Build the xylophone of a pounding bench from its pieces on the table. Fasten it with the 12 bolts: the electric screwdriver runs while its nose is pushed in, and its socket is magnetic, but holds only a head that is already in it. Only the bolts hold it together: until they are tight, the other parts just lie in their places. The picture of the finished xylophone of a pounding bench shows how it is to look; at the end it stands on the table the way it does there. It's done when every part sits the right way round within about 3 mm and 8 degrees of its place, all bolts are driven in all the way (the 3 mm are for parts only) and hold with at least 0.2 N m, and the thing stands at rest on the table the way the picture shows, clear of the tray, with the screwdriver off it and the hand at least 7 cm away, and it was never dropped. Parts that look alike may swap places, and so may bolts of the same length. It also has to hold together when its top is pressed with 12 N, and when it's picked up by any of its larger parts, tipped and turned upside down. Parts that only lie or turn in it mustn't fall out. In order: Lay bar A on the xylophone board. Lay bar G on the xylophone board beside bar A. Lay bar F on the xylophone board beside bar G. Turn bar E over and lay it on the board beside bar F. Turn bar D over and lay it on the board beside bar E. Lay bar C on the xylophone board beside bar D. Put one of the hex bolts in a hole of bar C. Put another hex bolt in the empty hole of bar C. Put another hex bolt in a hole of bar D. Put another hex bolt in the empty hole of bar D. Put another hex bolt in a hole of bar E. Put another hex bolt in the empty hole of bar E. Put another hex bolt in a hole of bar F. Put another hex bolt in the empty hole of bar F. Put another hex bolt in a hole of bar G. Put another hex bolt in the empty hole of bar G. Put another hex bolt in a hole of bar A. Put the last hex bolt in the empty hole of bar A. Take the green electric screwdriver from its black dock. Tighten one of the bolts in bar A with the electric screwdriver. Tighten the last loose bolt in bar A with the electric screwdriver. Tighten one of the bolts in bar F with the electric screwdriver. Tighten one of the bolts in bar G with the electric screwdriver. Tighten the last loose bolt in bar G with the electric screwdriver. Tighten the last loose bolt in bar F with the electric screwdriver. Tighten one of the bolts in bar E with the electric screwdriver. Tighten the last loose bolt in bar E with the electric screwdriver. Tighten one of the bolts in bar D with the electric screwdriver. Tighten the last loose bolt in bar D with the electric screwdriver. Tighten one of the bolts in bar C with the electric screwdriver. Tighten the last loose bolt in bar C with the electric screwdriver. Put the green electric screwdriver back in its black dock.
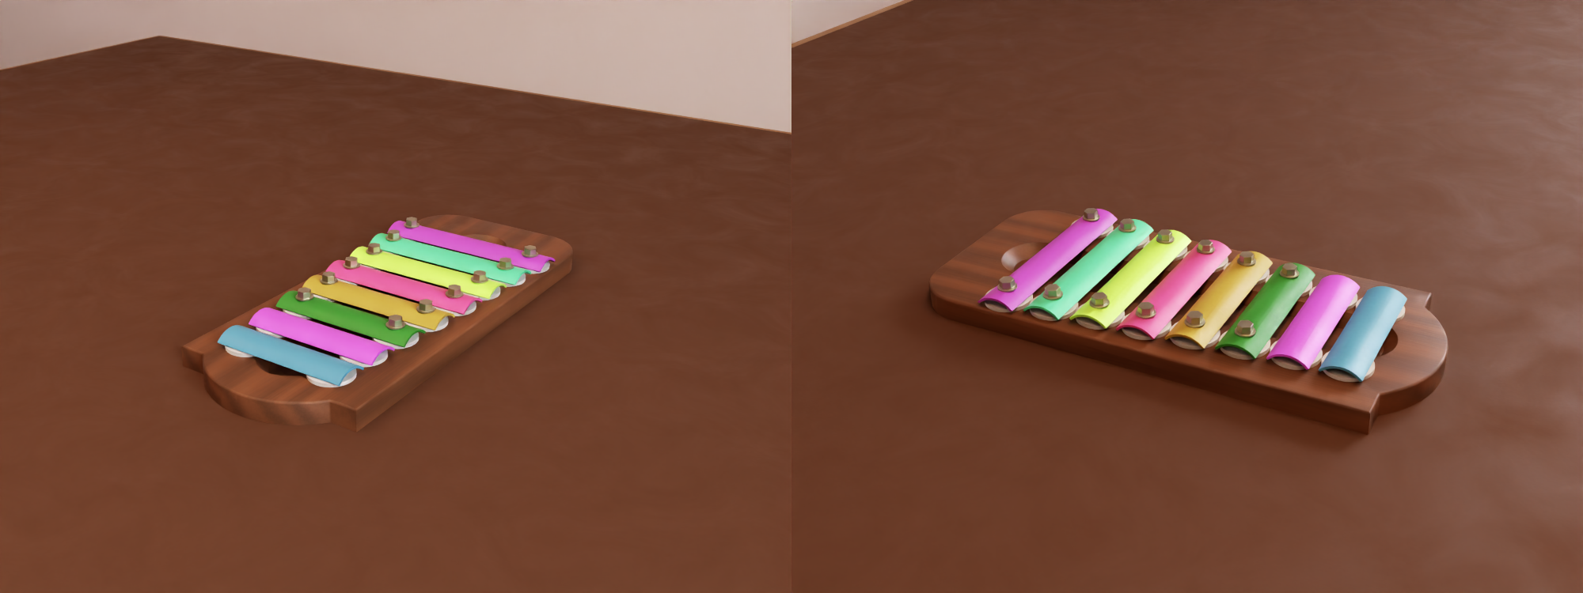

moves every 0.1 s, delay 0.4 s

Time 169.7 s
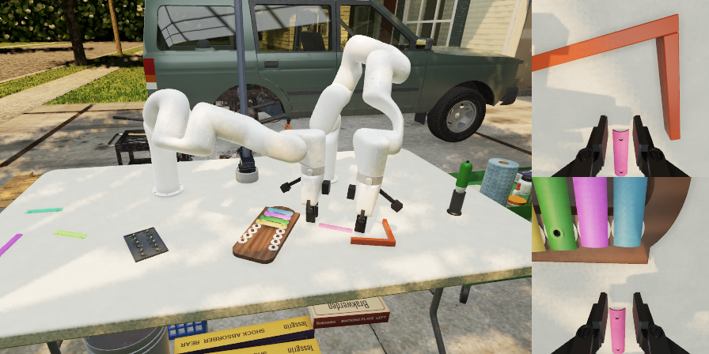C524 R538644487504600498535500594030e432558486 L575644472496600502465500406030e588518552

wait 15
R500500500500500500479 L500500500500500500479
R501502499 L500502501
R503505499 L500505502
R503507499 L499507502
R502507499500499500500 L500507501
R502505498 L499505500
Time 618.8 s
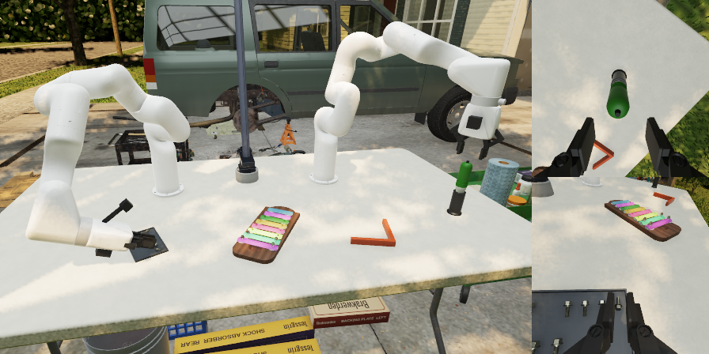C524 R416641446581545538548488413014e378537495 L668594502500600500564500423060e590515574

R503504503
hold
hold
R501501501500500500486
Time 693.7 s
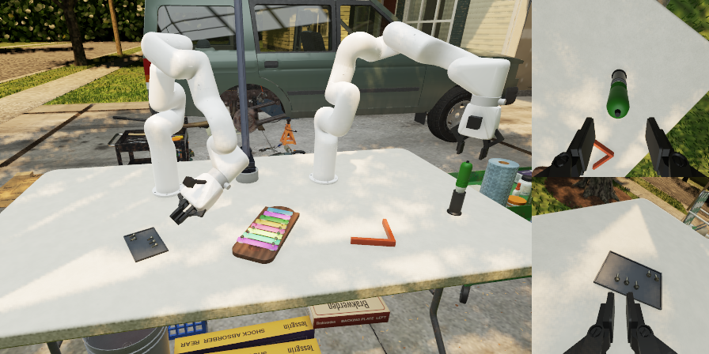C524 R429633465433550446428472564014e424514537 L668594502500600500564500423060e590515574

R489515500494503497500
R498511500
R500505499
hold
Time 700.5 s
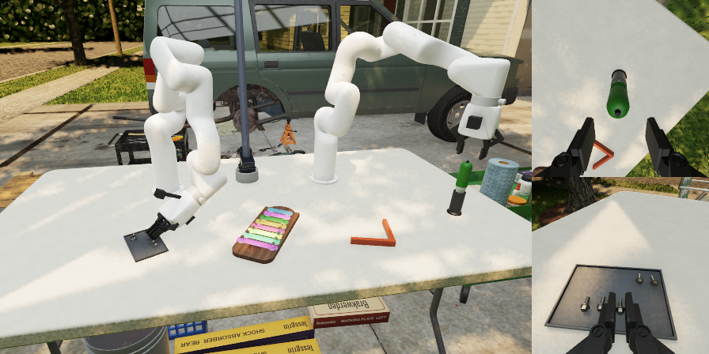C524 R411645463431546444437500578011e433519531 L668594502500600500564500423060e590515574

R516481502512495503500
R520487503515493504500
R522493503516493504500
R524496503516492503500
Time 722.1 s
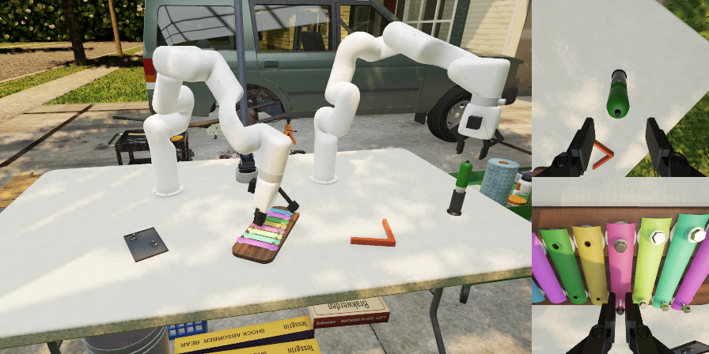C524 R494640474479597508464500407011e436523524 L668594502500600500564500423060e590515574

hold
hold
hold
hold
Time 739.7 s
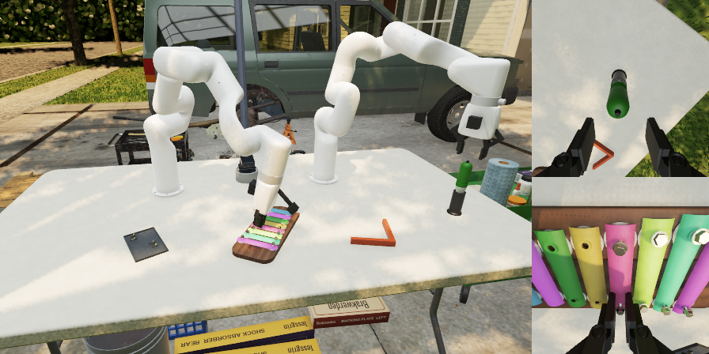C524 R494642474479597508463500407011e436523524 L668594502500600500564500423060e590515574

hold
hold
R499496500
R498490500
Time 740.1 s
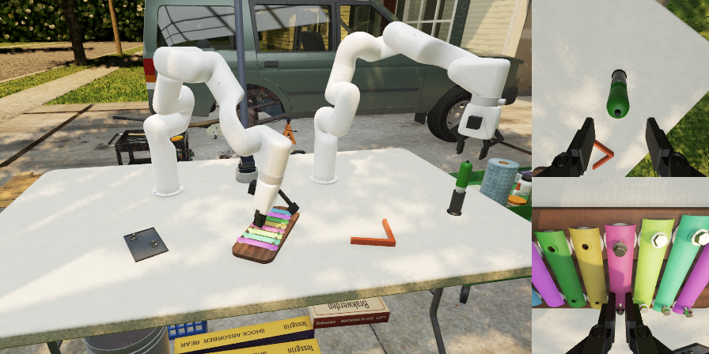C524 R494642474479597508463500407013e436524524 L668594502500600500564500423060e590515574

R495486499499503501500
R489487499497506503497
R483490498494510505500
R478491497492513506500
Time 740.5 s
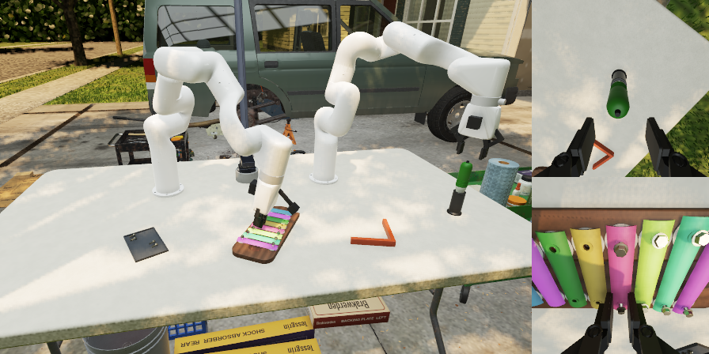C524 R494641474479597508463500407017e436523524 L668594502500600500564500423060e590515574

R475495496491515506500
R476496496490515505500
R476497497490515505500
R475498497490515505500
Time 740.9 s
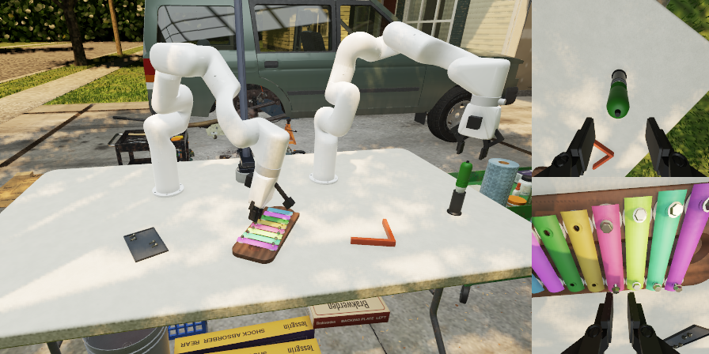C524 R490636474476597505455494411016e433520527 L668594502500600500564500423060e590515574

R477499498490514505500
R475498497489514505500
R476498497489514505500
R477498496489514504500
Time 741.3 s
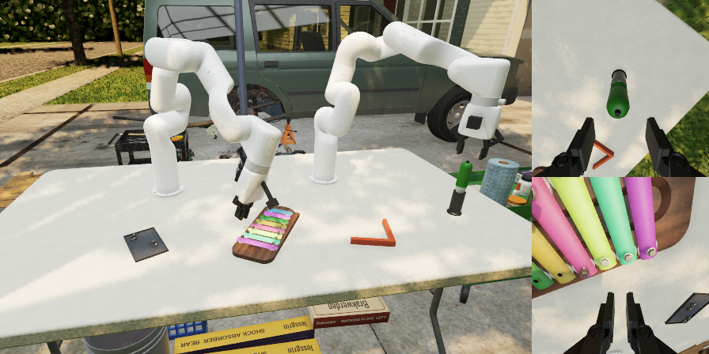C524 R479634472468595498437477426014e428517530 L668594502500600500564500423060e590515574

R478498497489514504500
R478498498488514504500
R477499498488513503500
R476500496488513503500
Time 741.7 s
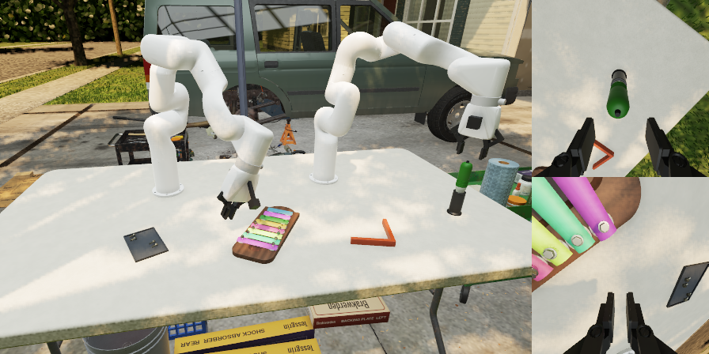C524 R468633471460591491425462446014e425515533 L668594502500600500564500423060e590515574

R476500496487513503500
R476501497487513503500
R477500496487512502500
R476500498486512501500
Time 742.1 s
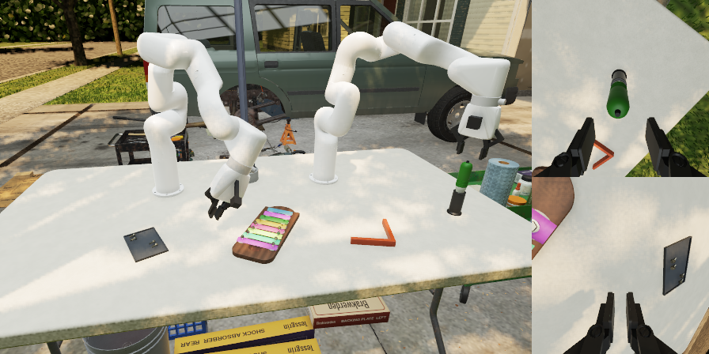C524 R458632470453587484418450471014e422514535 L668594502500600500564500423060e590515574

R477500498486512501500
R476499496486512501500
R477500497486512501500
R477500498486511501500
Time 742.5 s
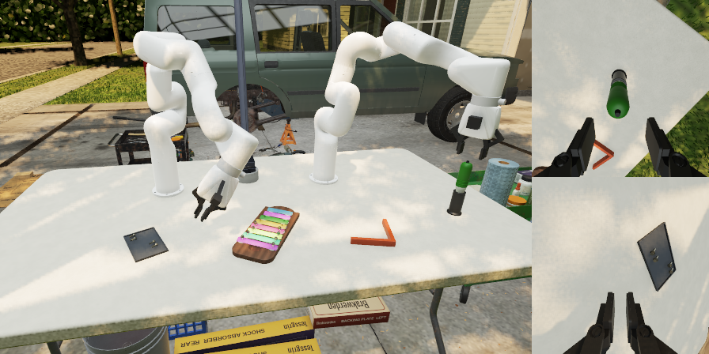C524 R447632468446581478417444498014e419513536 L668594502500600500564500423060e590515574

R476501498485511501500
R475501497485511500500
R475502498485511500500
R476501497484510500500
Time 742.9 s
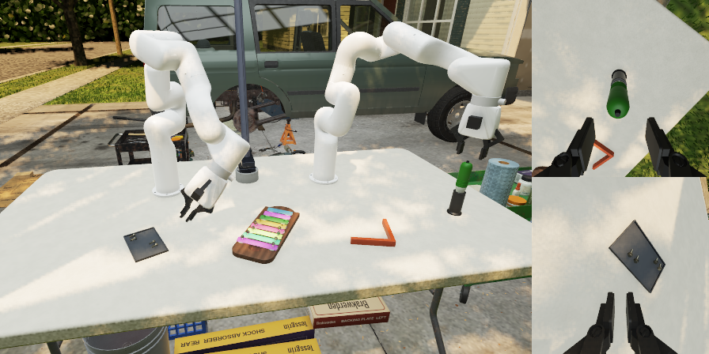C524 R437632467440575472420446525014e416512536 L668594502500600500564500423060e590515574

R477501497484509500500
R477502497485509500500
R478502497485509499500
R476502497484509499500
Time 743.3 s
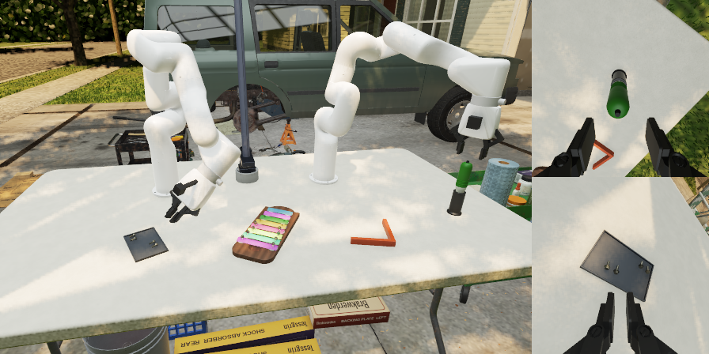C524 R426633466434567466427454550014e415512536 L668594502500600500564500423060e590515574

R476502497483508499500
R477503497483507499500
R477507497484507498500
R479512497485507498500e520507493
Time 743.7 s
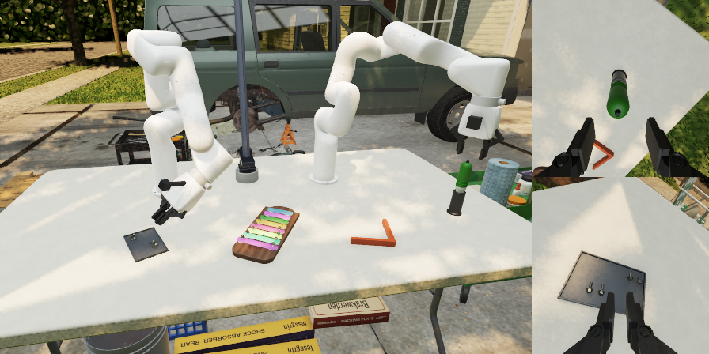C524 R415633465429559461435469570014e415512536 L668594502500600500564500423060e590515574

R486514498489504499500
R494513499494502499500
R498509500
hold
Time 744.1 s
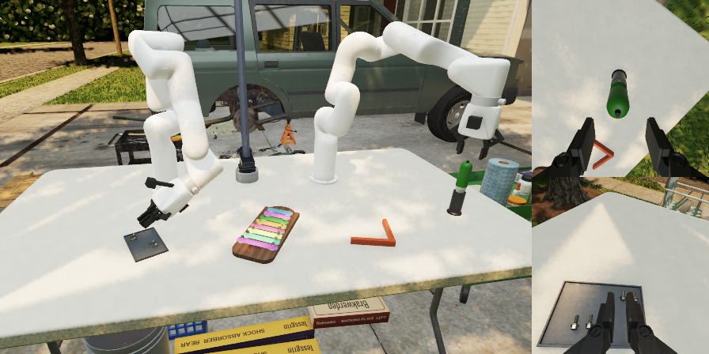C524 R405635464425550456444490582014e417513533 L668594502500600500564500423060e590515574

hold
hold
hold
hold
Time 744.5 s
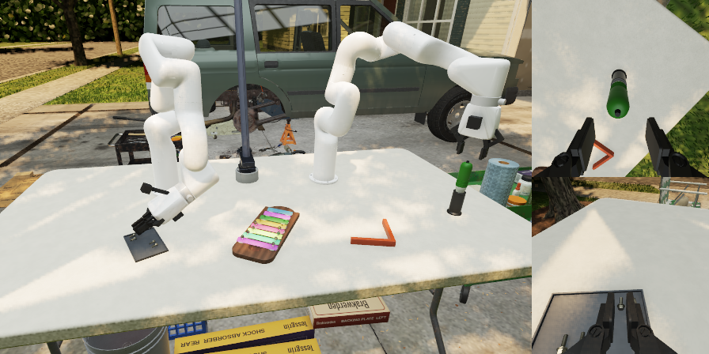C524 R401641463424546454448500586014e426516530 L668594502500600500564500423060e590515574

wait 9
R500501500
R499504500500501500500
R498507500500502500500
R497509500500502500500
R496509499
R496506497500501500500
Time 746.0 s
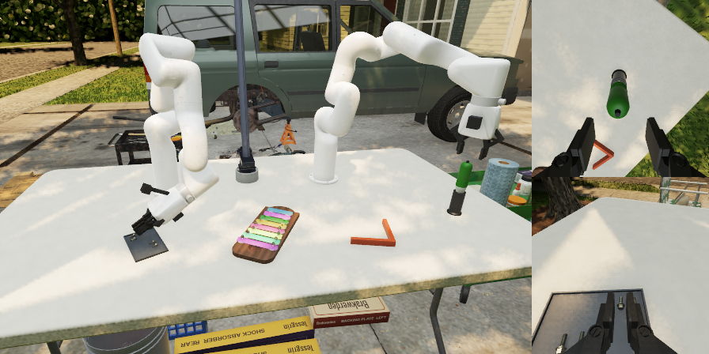C524 R401641463424546454448500585014e426517530 L668594502500600500564500423060e590515574

R496503497
R497502498
R497501499
R498500499
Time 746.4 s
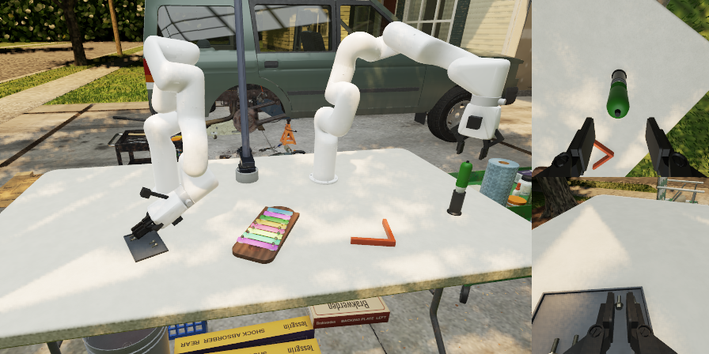C524 R399644463423546456450500587014e430519528 L668594502500600500564500423060e590515574

hold
hold
R500500500500500500486
hold
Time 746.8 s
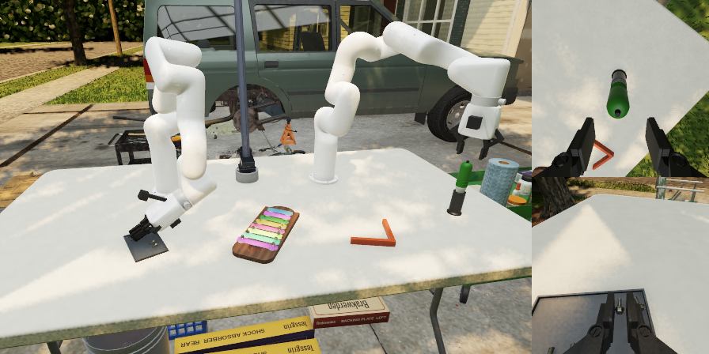C524 R398645462422546456451499587014e431520527 L668594502500600500564500423060e590515574

hold
hold
hold
hold
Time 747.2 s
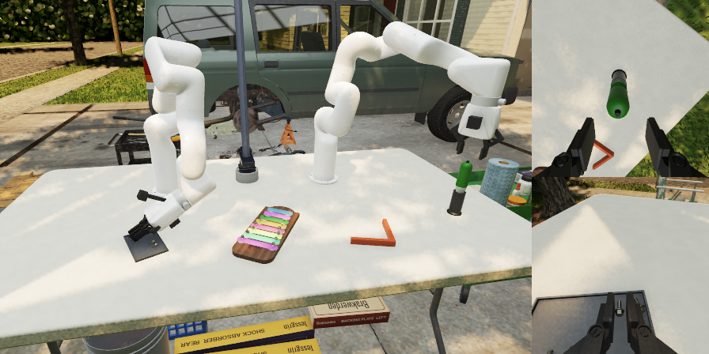C524 R398645462422546456451500587014e431520526 L668594502500600500564500423060e590515574

hold
hold
hold
hold
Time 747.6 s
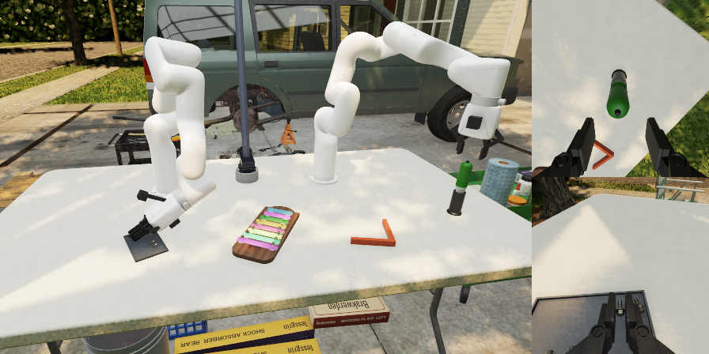C524 R398645462422546456451500587011e431520526 L668594502500600500564500423060e590515574

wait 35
R501496501
R501490501
R505484501503499500500
R512479502507497501500
R521481502512495502500
R526489503515494502500
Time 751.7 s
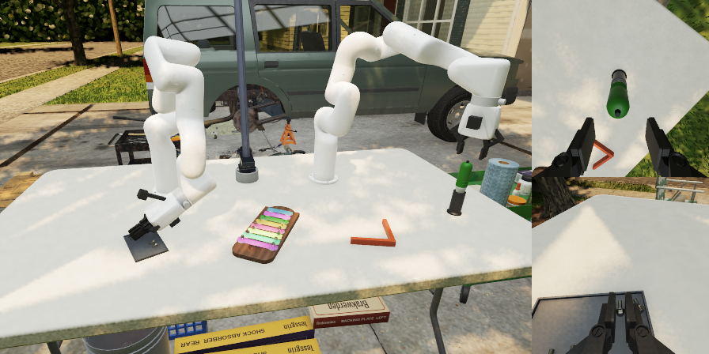C524 R398644462423546456451500587011e430519527 L668594502500600500564500423060e590515574

R530494503516493502500
R530496503516492501500
R530496504517491501500
R530496503517491501500
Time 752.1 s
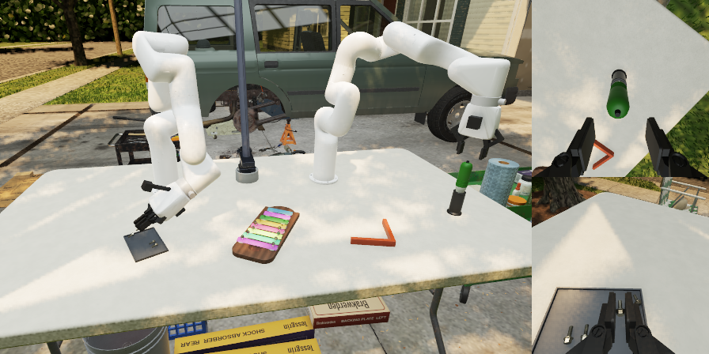C524 R404636463424551458446487583011e420514532 L668594502500600500564500423060e590515574

R530497502516491501500
R528498502516491500500
R528499502516490500500
R529499502515490500500
